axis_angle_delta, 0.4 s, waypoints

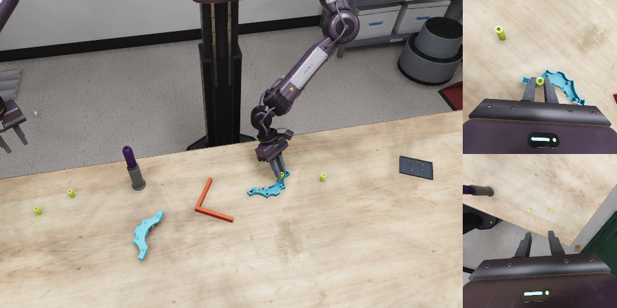R 399 -653 312, 0 0 -100, 50 -87 0, 34. L 447 108 43, 51 25 -83, 59 -80 12, 16. Base. Camera 1162 -200 1108, -61 12 -79, 19 98 0

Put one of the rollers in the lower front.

right position: 0.0 0.0 0.0; rotation: -0.28 0.95 -0.14 0.1
left position: 0.0 0.1 -0.5; rotation: 0.46 -0.19 0.87 0.1; gripper: 0.0
